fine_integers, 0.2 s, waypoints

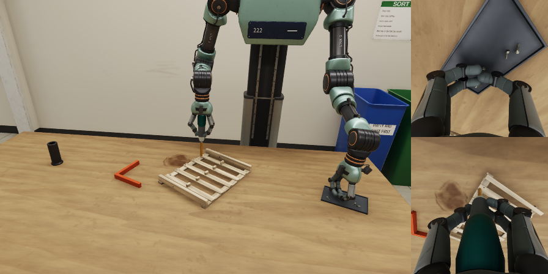R 276 -285 131, 2 -1 -100, -4 100 -1, 21, tips 0 -20 145, 12 20 146, -12 16 146. L 489 245 9, -1 -11 -99, 96 27 -4, 0, tips 0 6 128, 12 -5 129, -12 -4 130. Base. Camera 1306 -138 605, -90 -11 -43, -13 99 1
27597,-28523,13085,-637,31240,-211,2073,0,-1998,14520,1151,1961,14591,-1152,1607,14577,48877,24472,941,18612,24543,-1496,0,0,570,12819,1152,-484,12942,-1152,-419,13005,0,0,0

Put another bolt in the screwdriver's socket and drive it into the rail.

27493,-28564,12615,-620,31248,-173,620,0,344,13451,1152,210,13942,-1151,45,13906,48900,24374,1979,18506,24633,-1598,14,0,481,12821,1151,-467,12965,-1152,-222,12906,2,-10,2
